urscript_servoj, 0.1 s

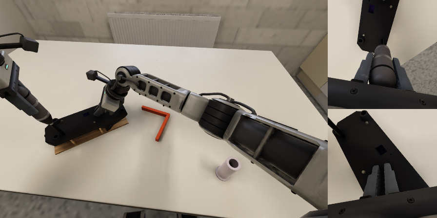R joints 56 -8 -63 55 -107 59 -44, 478 205 78, 0 69 -73, 100 1 1, 9. L joints 70 66 -57 112 -92 106 -22, 396 312 219, 1 -1 -100, -91 -42 -1, 35. Torso joints 386. Base. Head -6 50. Camera 115 -9 495, 64 -7 -77, -10 -99 0
servoj([0.9834, -0.1446, -1.0978, 0.9667, -1.8654, 1.0351, -0.7688]) # right
rq_move(233) # right
servoj([1.2251, 1.1588, -0.9917, 1.9554, -1.6012, 1.8502, -0.3855]) # left
rq_move(174) # left
set_torso([0.386])
set_base([0.000, 0.000, 0.0000])
set_head([-0.1043, 0.8734])

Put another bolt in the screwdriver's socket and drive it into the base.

servoj([0.9803, -0.1559, -1.1043, 0.9394, -1.8692, 1.0314, -0.7782]) # right
servoj([1.2166, 1.1566, -0.9992, 1.9505, -1.6127, 1.8428, -0.3916]) # left
rq_move(197) # left
